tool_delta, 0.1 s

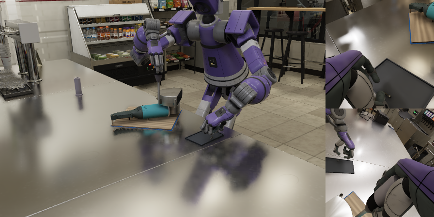R -25 314 1385, 4 100 -3, 8 -4 -100, 29, tips 9 22 124, 23 65 125, 7 68 126, -10 43 56. L 195 538 1156, -6 95 31, 96 -4 28, 11, tips 17 -29 106, 18 -65 108, 7 -44 74, -10 -40 66. Base. Camera 572, -1 34 94, 100 2 0

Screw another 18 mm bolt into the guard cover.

R499499505501500501485t510531490i498487495m500483494r500499500 L500500500500500500501t500500500i500500499m500500499r500500499 B500500500
